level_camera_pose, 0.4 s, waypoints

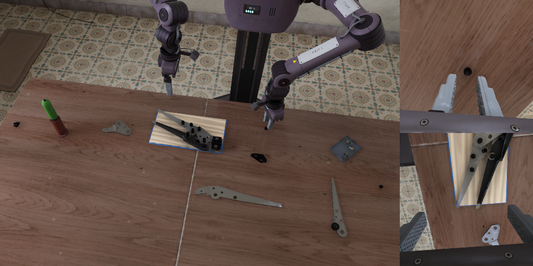R -91 916 893, 1 100 1, -15 1 -99, 110. L 297 1118 852, 0 100 0, -31 0 95, 27. Base. Camera 1170, 1 81 58, 100 -1 0
R477729473501600501485501401110 L574779463500600500469500595027 B500500500

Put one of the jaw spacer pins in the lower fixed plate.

L574788463500600499468501595027
